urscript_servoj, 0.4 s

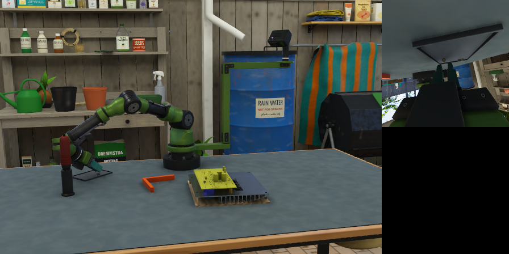R joints 49 66 -37 70 -34 122 -77, 73 -375 35, -52 59 -62, -75 -66 0, 14. Camera 1863 -316 510, -97 19 -17, 19 98 -1
servoj([0.8630, 1.1533, -0.6423, 1.2224, -0.5904, 2.1228, -1.3483])
rq_move(217)

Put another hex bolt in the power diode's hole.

servoj([0.8660, 1.1738, -0.6349, 1.2183, -0.5677, 2.0978, -1.3272])
